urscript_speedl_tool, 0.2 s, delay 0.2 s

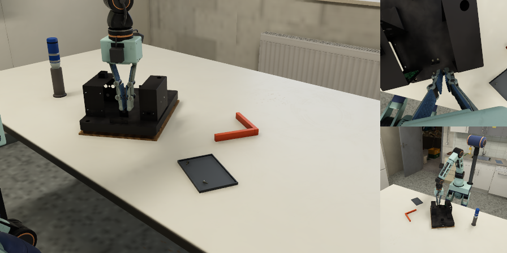R -180 415 1055, 0 100 0, 98 0 -18, 9. Base. Camera 514, 0 42 91, 100 0 0

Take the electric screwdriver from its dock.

speedl(in_tool([0.053, -0.078, -0.135, -0.02, -0.02, 0.09]), a=5)
rq_move(225)
set_base([0.000, 0.000, 0.00])
